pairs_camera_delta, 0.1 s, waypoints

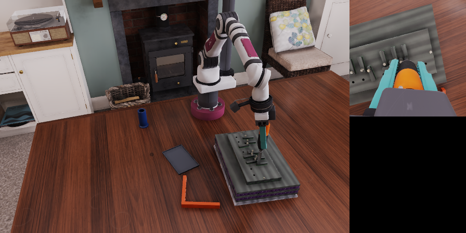R 300 84 956, 22 81 54, -22 58 -78, 30. Camera 1604, -5 -81 -59

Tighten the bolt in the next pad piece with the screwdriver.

position x=+0 y=+1 z=+1 rotation rx=-0.1 ry=+0.0 rz=+0.5 grip=-30
